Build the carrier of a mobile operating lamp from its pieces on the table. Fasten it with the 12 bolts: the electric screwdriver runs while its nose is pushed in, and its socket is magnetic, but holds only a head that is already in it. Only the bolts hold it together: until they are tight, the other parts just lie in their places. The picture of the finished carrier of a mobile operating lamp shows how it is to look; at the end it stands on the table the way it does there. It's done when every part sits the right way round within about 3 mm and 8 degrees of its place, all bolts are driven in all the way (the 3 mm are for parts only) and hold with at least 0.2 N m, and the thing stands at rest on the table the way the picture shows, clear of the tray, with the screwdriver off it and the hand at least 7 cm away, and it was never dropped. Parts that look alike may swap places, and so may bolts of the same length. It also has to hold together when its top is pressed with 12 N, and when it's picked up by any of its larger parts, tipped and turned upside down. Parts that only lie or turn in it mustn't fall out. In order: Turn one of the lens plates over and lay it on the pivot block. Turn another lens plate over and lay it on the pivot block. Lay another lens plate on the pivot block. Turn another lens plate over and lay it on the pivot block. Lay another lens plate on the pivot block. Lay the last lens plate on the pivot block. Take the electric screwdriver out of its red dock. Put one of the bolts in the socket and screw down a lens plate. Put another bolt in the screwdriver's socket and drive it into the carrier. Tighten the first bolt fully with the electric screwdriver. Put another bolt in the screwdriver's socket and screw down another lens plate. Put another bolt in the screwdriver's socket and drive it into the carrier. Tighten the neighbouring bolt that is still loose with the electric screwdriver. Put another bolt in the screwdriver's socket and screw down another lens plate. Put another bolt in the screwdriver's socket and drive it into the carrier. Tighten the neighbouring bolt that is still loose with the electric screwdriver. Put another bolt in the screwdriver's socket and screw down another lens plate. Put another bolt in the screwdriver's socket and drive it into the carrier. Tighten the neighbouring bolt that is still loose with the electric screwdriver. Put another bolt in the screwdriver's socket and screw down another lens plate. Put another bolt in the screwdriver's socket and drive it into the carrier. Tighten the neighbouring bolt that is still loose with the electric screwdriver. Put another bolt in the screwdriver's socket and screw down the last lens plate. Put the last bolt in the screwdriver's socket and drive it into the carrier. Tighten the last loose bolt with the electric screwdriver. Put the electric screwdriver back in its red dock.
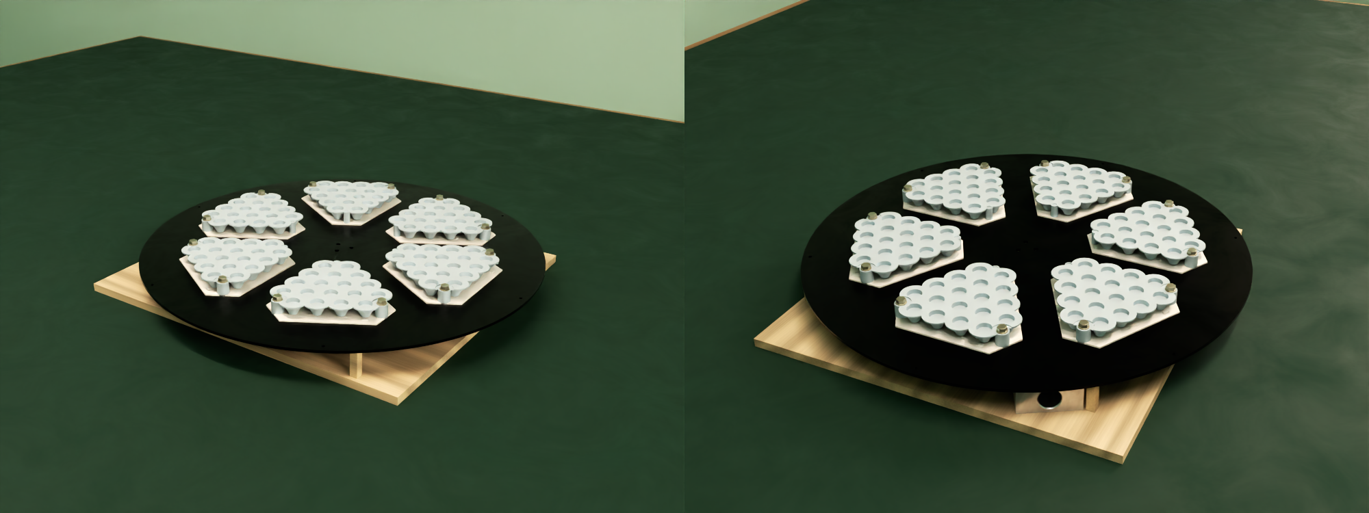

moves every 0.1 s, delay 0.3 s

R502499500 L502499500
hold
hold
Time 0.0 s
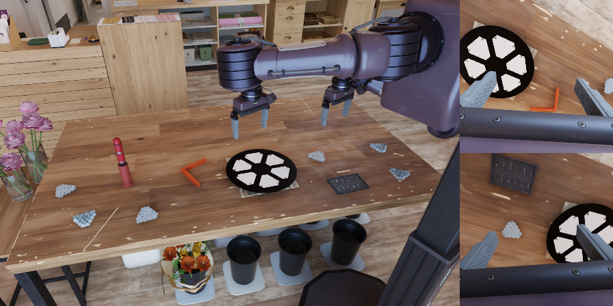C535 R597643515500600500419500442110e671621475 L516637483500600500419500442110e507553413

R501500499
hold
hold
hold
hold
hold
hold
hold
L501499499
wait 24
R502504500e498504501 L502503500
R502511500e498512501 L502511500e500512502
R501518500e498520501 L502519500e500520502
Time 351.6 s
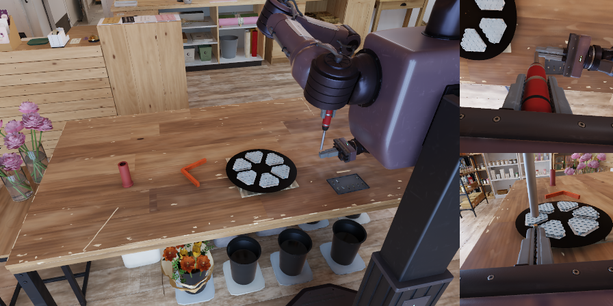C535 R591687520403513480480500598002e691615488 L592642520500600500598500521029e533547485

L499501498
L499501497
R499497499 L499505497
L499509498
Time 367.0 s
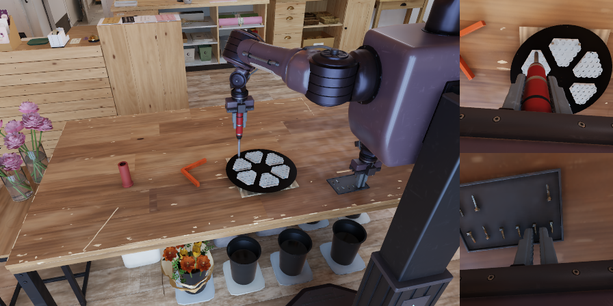C535 R633716505500600500597500523008e698608489 L508667543500600500598500521029e509564475

hold
hold
R500500499500500500492
hold
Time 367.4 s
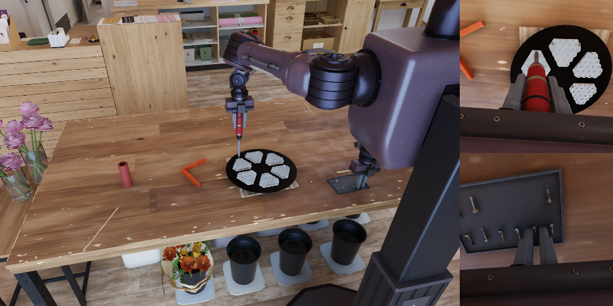C535 R634717505500600500597500523008e697609489 L508667543500600500598500521029e509566474

hold
hold
hold
hold
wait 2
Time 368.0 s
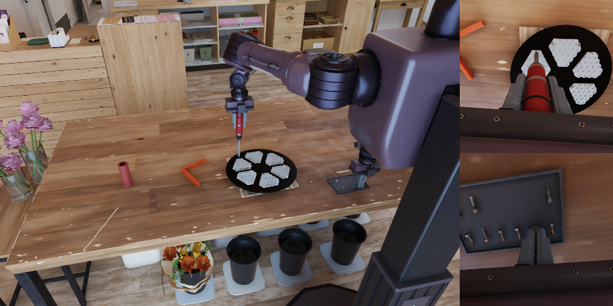C535 R633717505500600500597500523001e697609489 L508667543500600500598500521029e509566474

hold
hold
hold
hold
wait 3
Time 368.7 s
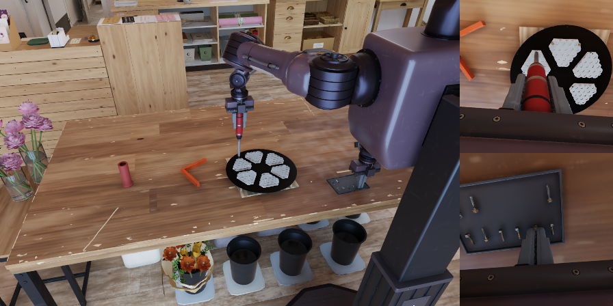C535 R633717505500600500597500523001e697609489 L508667543500600500598500521029e509566474

hold
hold
hold
hold
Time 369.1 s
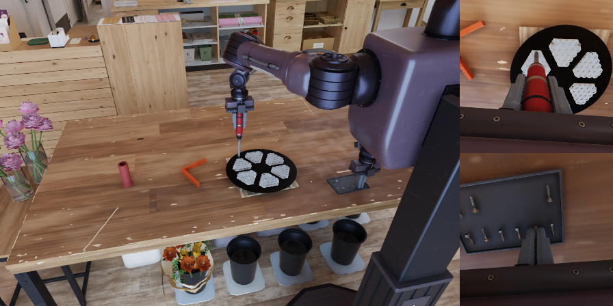C535 R633717505500600500597500523001e697609489 L508667543500600500598500521029e509566474

hold
hold
hold
hold
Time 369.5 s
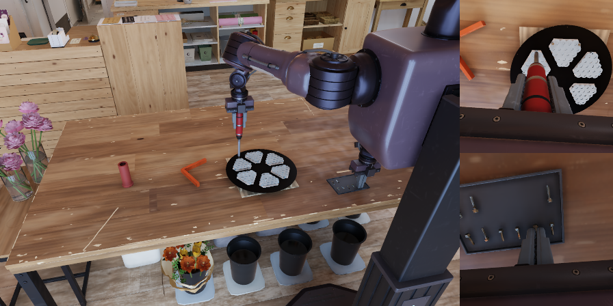C535 R633717505500600500597500523001e697609489 L508667543500600500598500521029e509566474

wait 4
L500499498
L500497498
L500496498
L501496498
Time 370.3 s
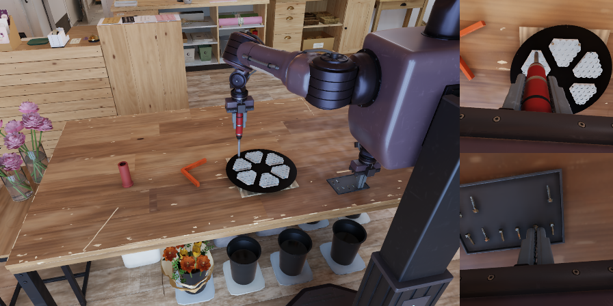C535 R633717505500600500597500523002e697609489 L508667543500600500598500521029e509566474

hold
L501499498
hold
L501500498
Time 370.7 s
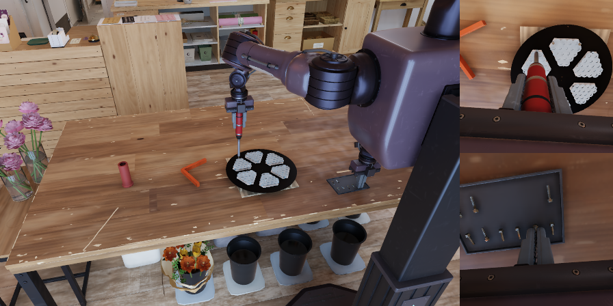C535 R633717505500600500597500523002e697609489 L508666543500600500598500520029e508565474

L501500498
L501501498
hold
hold
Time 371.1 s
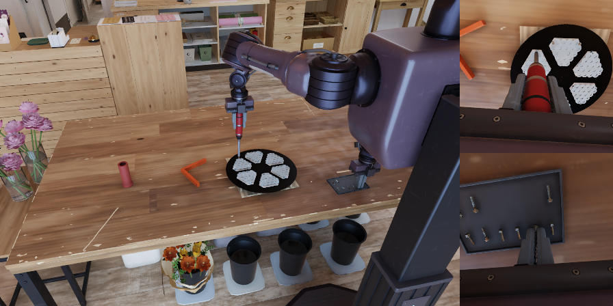C535 R633717505500600500597500523002e697609489 L508667543500600500598500521029e508566474

L501501498
hold
hold
hold
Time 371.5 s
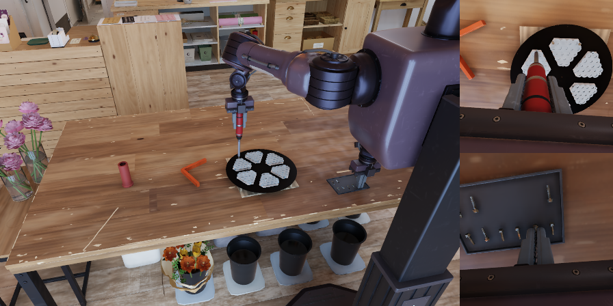C535 R633717505500600500597500523002e697609489 L508667543500600500598500521029e508566474

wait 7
L501500498
L501499498
L501497498
hold
L501497499
L501498499
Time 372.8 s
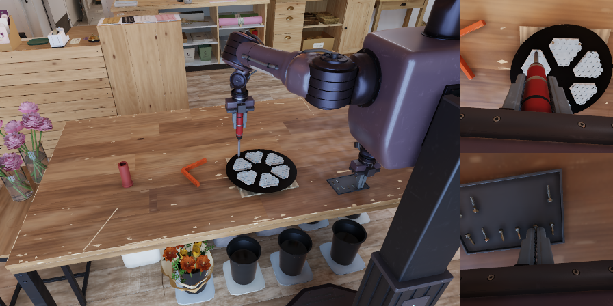C535 R633717505500600500597500523002e697609489 L508667543500600500598500521029e508566474

hold
L501499499
L501500499
L501500498
L501500498
L501499498
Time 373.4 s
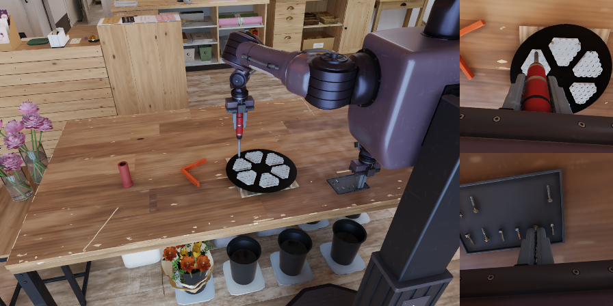C535 R633717505500600500597500523002e697609489 L508667543500600500598500521029e508566474

hold
hold
hold
hold
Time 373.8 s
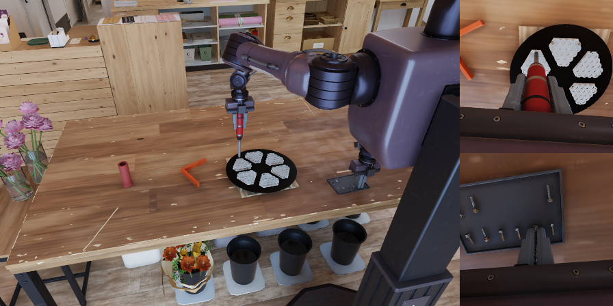C535 R633717505500600500597500523002e697609489 L509667543500600500598500520029e508566474

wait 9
L500499498
L500501498
L500502498
L501501498
L501500499
L500500499
L500500499
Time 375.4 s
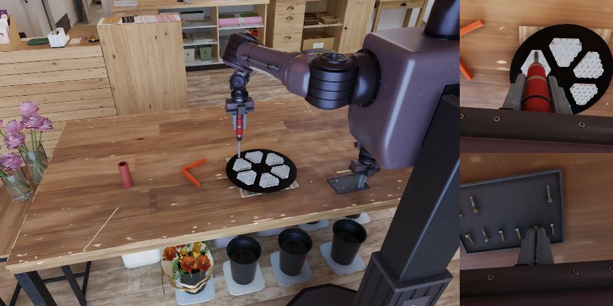C535 R633717505500600500597500523002e697609489 L508668543500600500598500521029e508566474

hold
hold
hold
hold
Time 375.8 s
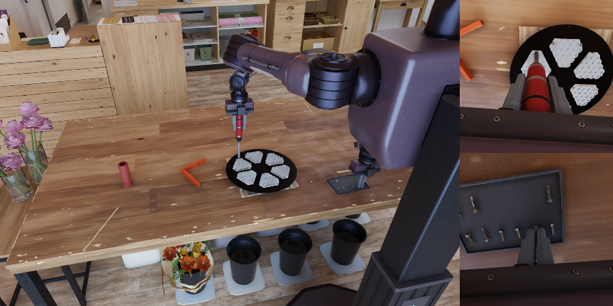C535 R633717505500600500597500523002e697609489 L508669543500600500598500521029e509567475

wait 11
L501500498
L502499498
L503499497
L503500497
L503499497
hold
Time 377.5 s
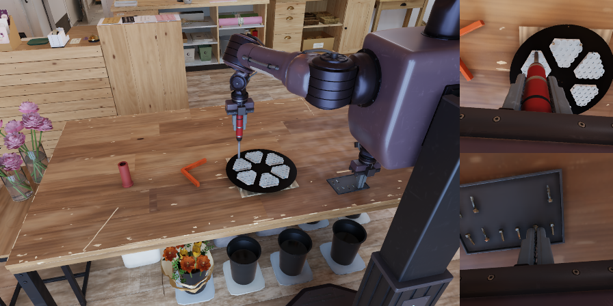C535 R633717505500600500597500523002e697609489 L508669543500600500598500521029e509567475

L502500498
hold
L501500498
L499500499
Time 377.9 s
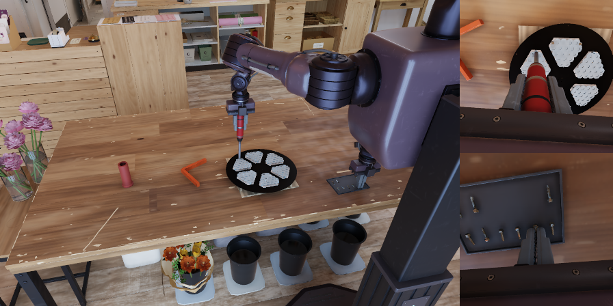C535 R633717505500600500597500523002e697609489 L509669543499600500598501520029e508567474

hold
L499500499
hold
hold
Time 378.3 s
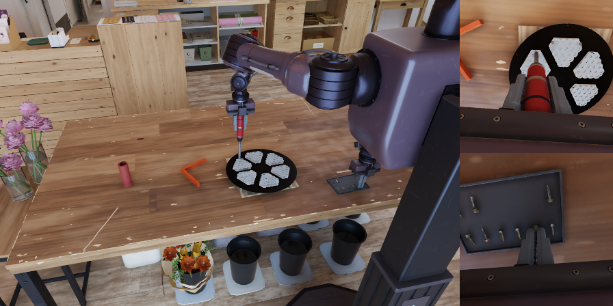C535 R633717505500600500597500523002e697609489 L509669543500600500598500521029e509567474

hold
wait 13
L499500498
hold
L498500498
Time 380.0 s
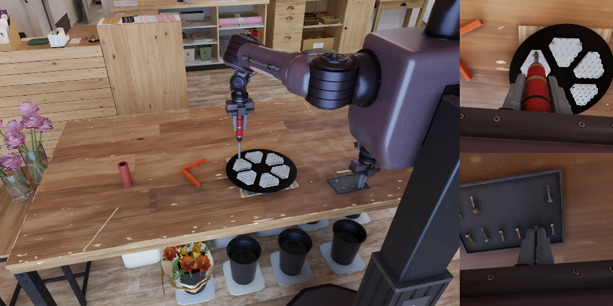C535 R633717505500600500597500523002e697609489 L509669543500600500598500521029e509567475

hold
L498500498
hold
hold
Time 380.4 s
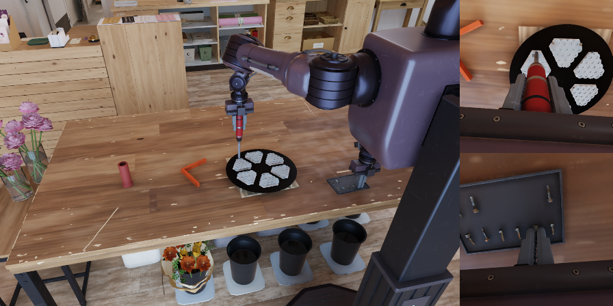C535 R633717505500600500597500523002e697609489 L508669543501600501598499520029e508567474

L500500499
L501500499
L502500498
L502500498
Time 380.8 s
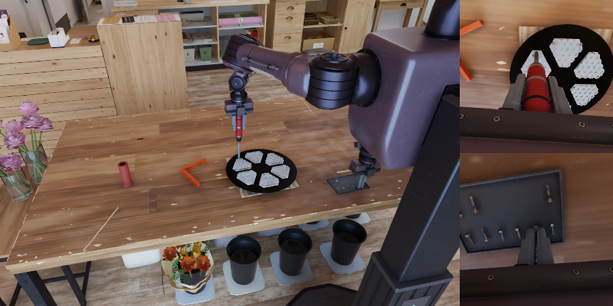C535 R633717505500600500597500523002e697609489 L508669543501600501598499520029e508567474

hold
hold
hold
hold
hold
